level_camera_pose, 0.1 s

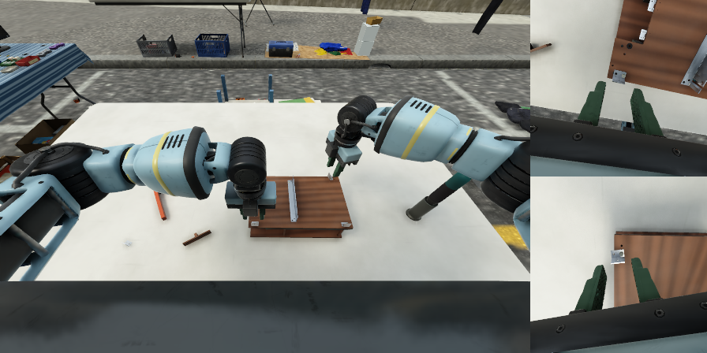R 228 479 413, 1 100 1, 23 1 -97, 34. L -31 465 237, 0 100 0, 100 0 -1, 34. Base. Camera 612, 0 78 62, 100 0 0
R557620353501600501523501403034 L492616309500600500600500499034 B500500500

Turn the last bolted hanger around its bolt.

R557622354500600500516500401034
